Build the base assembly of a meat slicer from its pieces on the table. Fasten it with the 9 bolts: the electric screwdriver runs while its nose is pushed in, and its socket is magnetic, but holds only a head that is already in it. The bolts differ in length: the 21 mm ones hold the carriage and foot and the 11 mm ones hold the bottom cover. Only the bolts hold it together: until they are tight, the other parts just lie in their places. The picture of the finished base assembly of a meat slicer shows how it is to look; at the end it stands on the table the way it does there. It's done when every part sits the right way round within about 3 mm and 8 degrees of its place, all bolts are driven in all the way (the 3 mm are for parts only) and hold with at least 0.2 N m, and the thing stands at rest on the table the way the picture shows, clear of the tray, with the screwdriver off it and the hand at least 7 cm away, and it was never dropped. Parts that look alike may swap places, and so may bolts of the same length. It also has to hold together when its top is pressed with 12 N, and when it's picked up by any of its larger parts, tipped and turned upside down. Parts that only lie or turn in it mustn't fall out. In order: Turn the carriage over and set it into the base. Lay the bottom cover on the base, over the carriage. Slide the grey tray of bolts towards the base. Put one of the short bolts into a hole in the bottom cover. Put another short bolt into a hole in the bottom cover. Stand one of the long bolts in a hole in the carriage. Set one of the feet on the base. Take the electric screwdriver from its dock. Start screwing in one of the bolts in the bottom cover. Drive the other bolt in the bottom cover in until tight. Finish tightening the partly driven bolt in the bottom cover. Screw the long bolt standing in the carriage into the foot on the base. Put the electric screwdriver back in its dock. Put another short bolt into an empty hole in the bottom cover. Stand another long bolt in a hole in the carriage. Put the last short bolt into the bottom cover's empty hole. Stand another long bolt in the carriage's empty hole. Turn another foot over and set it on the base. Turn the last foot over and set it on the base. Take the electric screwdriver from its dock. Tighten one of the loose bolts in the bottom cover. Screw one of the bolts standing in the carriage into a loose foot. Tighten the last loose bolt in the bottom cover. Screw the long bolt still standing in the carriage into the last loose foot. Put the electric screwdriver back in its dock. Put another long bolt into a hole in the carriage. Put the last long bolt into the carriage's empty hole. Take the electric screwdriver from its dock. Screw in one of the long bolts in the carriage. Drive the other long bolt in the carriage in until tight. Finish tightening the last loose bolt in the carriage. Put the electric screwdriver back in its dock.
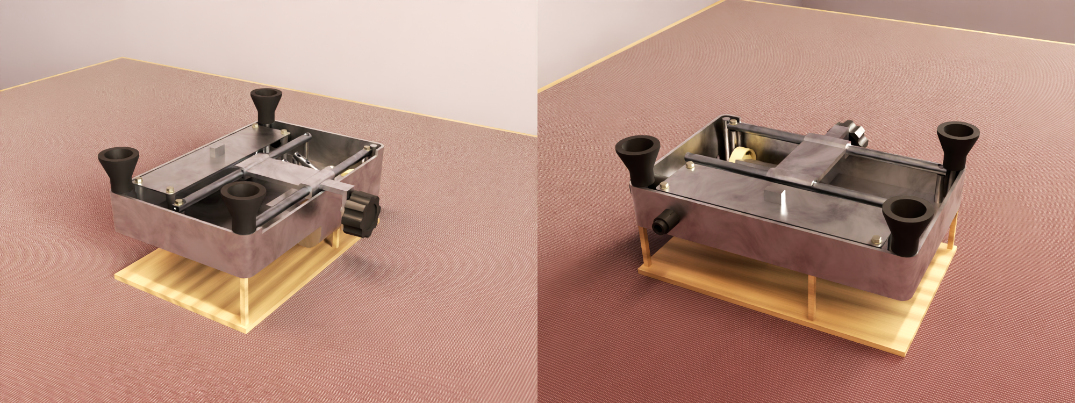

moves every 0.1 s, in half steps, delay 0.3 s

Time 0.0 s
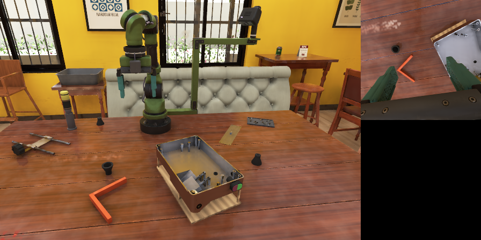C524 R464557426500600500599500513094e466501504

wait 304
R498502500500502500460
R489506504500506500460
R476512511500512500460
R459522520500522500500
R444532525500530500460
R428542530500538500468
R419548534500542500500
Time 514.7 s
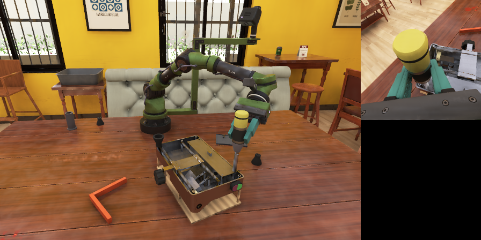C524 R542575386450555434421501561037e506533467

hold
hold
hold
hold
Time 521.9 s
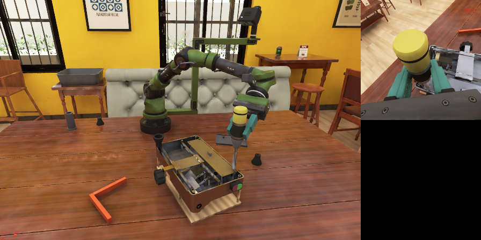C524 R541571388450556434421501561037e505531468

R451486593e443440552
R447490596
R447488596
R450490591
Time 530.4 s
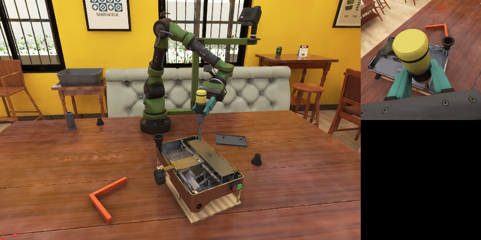C524 R518575435450555433420501560037e483504496

hold
hold
hold
hold
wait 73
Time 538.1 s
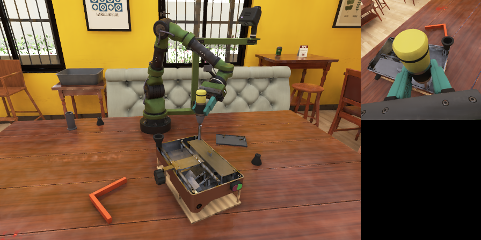C524 R518575435450555433421501561037e483504495

hold
hold
hold
hold
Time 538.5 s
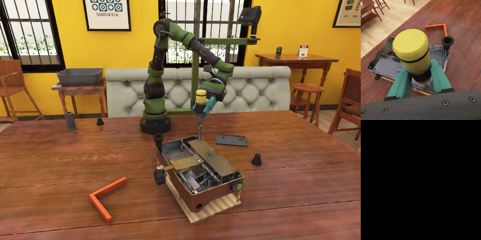C524 R518575435450555433421501561037e483504495

hold
R498504500
R498498500
R496488499502504502500
R491478498502508502500
R478466494500522502500
R468464490498538502500
R453472489500554500500
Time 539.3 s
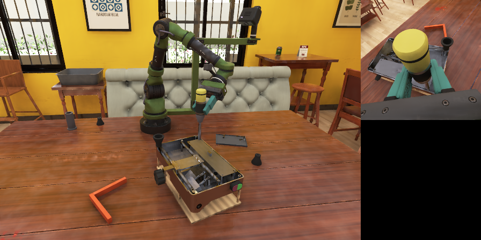C524 R518573435449556435422501562037e483504496

R441478489500566500500
R443482489498566502500
R451486491498558502500
R464490495500542500500e506514470
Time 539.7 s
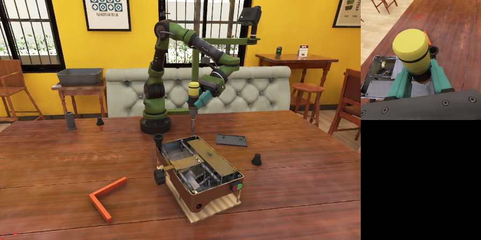C524 R509566433430556456447500585037e484506493

R479494496500528500500
R489496498
R498498498
R500498500500500500500
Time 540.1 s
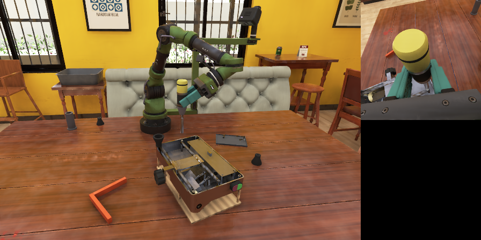C524 R499564432418556486484500599037e487509486

hold
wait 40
R500502500
R502510500
R506522501
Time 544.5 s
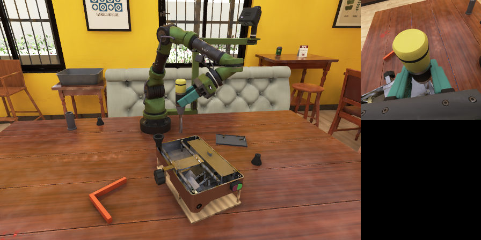C524 R499564431418556489487500599037e487510484

R508530500
R508532500
R504524501
R500512500
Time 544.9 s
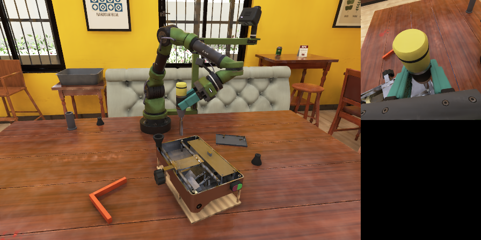C524 R499567431418556489487500599037e488510483

R500506500
R500506502
R500504502
R500504500
